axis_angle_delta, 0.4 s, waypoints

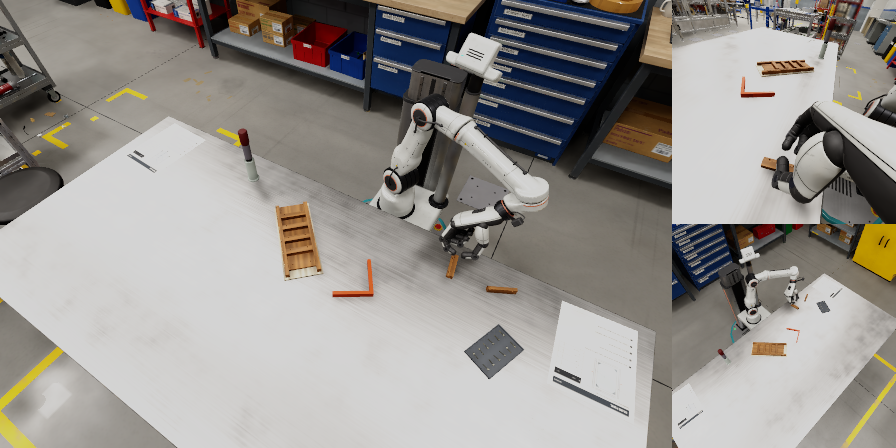R 371 338 832, 44 8 -90, 6 -100 -6, 3, tips 24 49 154, 26 85 157, 9 62 105, -14 57 93, -30 55 84. Base. Camera 1155 350 1847, -53 -32 -78, -52 86 0

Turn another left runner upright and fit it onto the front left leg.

position: 0.0 0.0 -6.3; rotation: -0.45 -0.63 0.63 6.8; gripper: 0.3; thumb: 0.1 -0.1 0.1; index: 0.0 -0.1 0.0; middle: 0.0 0.1 0.0; little: 0.0 0.0 0.0
base: 0.0 0.0 0.0
